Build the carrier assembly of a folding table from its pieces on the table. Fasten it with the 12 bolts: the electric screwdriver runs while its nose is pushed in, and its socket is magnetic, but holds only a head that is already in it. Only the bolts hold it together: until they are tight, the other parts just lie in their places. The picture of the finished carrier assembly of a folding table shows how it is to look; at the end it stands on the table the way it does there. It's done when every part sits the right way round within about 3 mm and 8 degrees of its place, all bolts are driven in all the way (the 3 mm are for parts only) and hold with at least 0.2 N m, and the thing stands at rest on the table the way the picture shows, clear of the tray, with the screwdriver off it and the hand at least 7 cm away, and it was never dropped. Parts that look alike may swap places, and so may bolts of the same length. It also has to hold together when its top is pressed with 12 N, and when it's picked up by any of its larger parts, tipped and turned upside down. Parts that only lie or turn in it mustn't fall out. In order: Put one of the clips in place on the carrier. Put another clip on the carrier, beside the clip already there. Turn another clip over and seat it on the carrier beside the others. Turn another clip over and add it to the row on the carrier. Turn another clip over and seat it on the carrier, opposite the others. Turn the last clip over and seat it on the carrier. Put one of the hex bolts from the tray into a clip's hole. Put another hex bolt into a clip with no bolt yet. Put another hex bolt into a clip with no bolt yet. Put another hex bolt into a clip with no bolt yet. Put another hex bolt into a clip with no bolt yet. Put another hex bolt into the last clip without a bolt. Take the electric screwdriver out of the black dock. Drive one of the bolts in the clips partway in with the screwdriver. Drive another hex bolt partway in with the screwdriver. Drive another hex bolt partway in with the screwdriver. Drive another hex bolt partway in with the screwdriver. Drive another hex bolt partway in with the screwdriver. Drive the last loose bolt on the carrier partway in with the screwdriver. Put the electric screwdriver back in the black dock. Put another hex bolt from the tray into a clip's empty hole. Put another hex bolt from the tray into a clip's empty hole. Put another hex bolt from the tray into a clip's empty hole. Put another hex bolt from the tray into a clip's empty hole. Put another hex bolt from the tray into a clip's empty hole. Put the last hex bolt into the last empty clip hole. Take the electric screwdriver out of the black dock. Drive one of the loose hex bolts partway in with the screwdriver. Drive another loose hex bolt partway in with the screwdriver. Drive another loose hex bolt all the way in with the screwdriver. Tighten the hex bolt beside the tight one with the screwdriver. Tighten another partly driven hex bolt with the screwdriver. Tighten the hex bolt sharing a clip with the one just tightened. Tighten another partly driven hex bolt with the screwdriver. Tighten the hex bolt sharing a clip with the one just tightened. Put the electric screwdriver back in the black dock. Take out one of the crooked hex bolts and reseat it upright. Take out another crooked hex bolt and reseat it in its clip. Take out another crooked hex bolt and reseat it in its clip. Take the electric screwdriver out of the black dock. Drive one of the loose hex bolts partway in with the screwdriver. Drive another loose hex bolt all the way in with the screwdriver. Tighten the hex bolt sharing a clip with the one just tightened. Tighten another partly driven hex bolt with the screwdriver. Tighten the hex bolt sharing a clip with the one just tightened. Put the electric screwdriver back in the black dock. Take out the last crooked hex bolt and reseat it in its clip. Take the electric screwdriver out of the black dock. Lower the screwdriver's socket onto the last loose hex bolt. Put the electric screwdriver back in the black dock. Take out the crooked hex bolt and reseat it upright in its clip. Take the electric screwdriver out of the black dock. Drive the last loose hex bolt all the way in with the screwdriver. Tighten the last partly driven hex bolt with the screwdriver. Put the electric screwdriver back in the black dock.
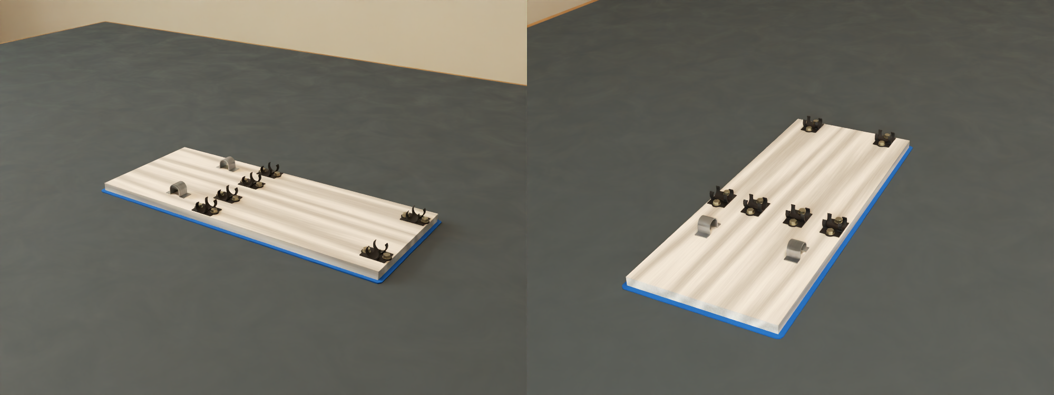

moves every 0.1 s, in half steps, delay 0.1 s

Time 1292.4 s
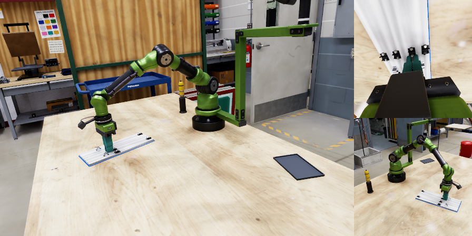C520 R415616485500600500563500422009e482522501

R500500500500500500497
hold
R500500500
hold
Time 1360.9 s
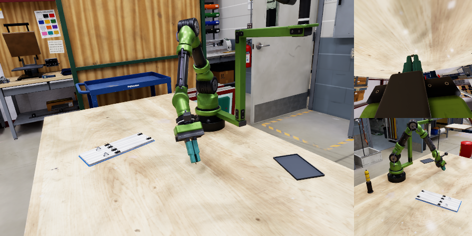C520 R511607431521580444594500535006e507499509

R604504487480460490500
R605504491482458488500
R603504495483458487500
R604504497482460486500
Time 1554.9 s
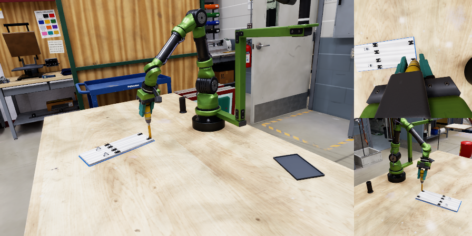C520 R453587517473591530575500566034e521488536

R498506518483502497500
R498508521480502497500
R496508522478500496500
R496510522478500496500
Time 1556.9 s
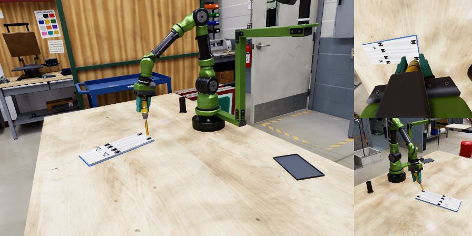C520 R447586524478598497576519562034e521488541

R443492438517502503500
R442490436518502504500
R440490437518502504500
R439492436518502504500
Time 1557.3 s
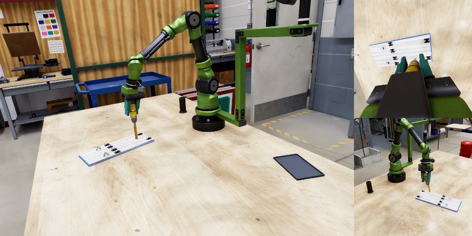C520 R435585511477597510577512563034e510491528

R439494436518500504500
R440494435518500502500
R440494437517500503500
R444496439515500504500
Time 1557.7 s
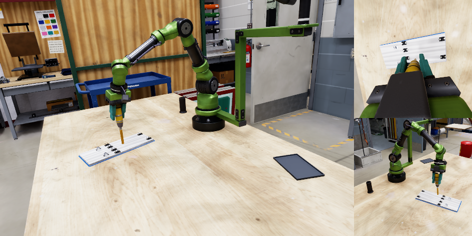C520 R422584497476594524577504563034e499501513

R451496449515500504500
R463496460512500503500
R478496476
R490498490
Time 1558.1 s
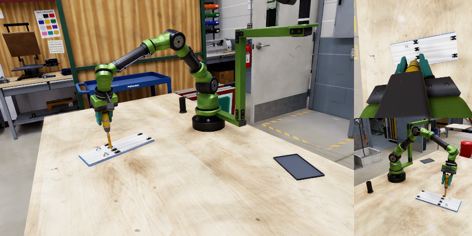C520 R413583487474591533577499563034e493509504

R496498498
hold
hold
hold
Re491498511
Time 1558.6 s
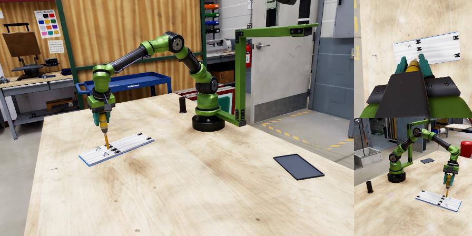C520 R412583486473591533577500563034e493510504

hold
hold
hold
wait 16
R502500503500498500500
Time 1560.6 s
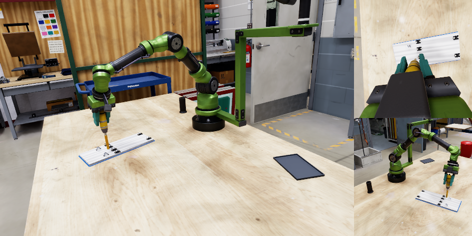C520 R412583486473591533577499563034e492509505

hold
R502500503
R502502503
R504502505500498500500
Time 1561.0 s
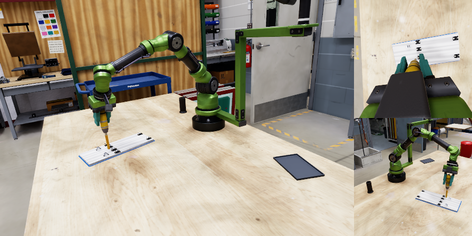C520 R412584487473591533577499564034e492509506

R504500505
R502500503
R502500503
R502500503
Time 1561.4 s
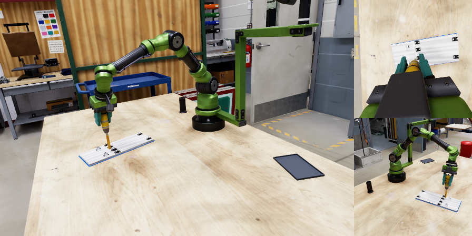C520 R413584488473591533576499565034e493508506

R501500504500498500500
R501500504
R504500505
R504500505
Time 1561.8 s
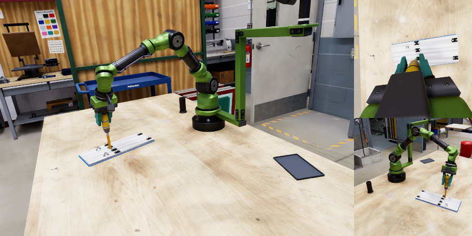C520 R413584489473591532576499565034e493507507

R502500503
R502500503500498500500
R502500503
R502502503
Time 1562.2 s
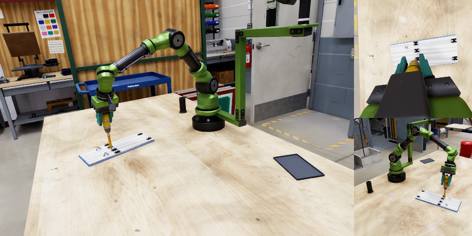C520 R414585490472591532575499566034e494506508

R502502503
R501504502
R500504500
R500504500
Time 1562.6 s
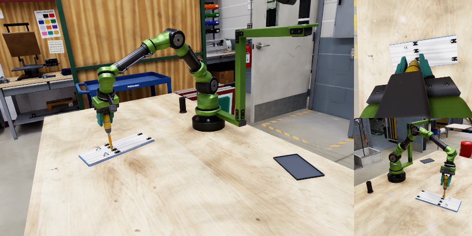C520 R414586490472591532575499566034e494506508

R500504500
R500506500
R500506500
R500506500
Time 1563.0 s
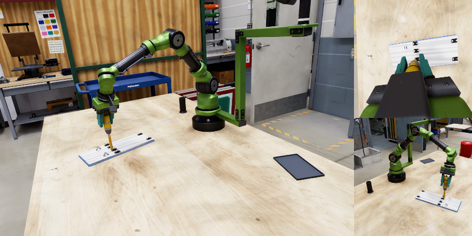C520 R414586490472591532575499566034e494507507

R500508500
R500510500
hold
hold
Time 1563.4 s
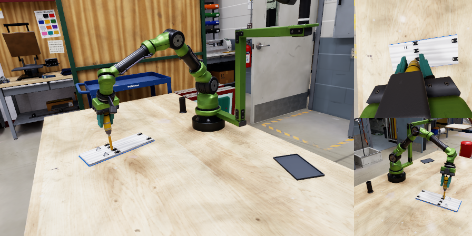C520 R414587490473591532575499566034e493507507

R500504500
R500502500
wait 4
Re512504482
hold
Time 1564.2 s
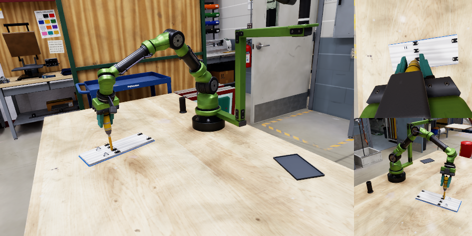C520 R414587490473591532575499566034e494507506

hold
hold
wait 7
R500506500
R500508500
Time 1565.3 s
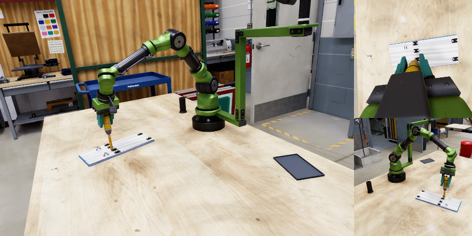C520 R414587490473591532575499566034e495507505

R500510500
R500510500
hold
hold
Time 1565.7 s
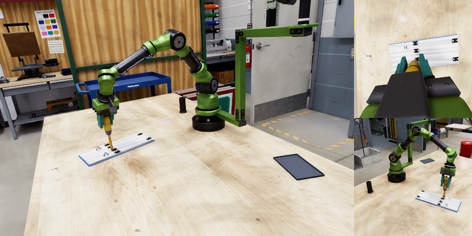C520 R414587490473591532575499566034e495508505

hold
R501508502
hold
hold
